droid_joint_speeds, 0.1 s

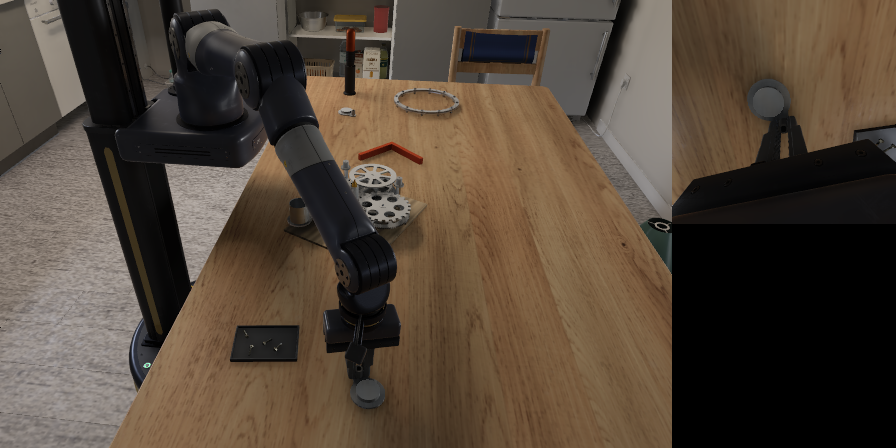R joints 53 90 26 0 64 -158, 451 -519 780, -1 1 -100, -96 -26 1, 13. Torso joints 594. Base. Camera 473 -1048 1439, -9 81 -57, 99 12 1

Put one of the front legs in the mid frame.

[0.00, -0.21, 0.17, 0.00, 0.04, 0.00, 1.00, 0.000, 0.000, 0.000, 0.00]
